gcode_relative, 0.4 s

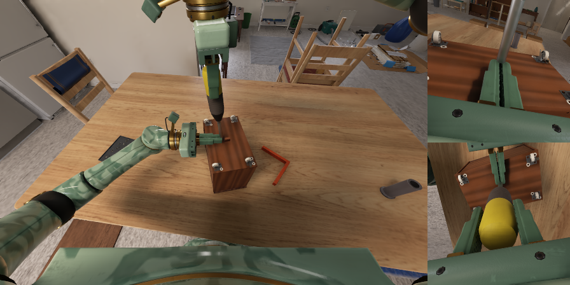R 440 3 384, -1 -5 -100, 99 13 -2, 37. L 440 -15 194, 4 -100 -2, -100 -4 0, 2. Base. Head 0 54. Camera 154 0 566, 59 0 -81, 0 -100 0

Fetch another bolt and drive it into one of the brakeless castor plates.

T1 G91 G1 X0.6 Y-3.6 Z11.9 A1.5 B0.1 C0.0 S0.0
T2 G91 G1 X-0.3 Y-0.9 Z-0.4 A0.1 B0.0 C-0.1 S10.2
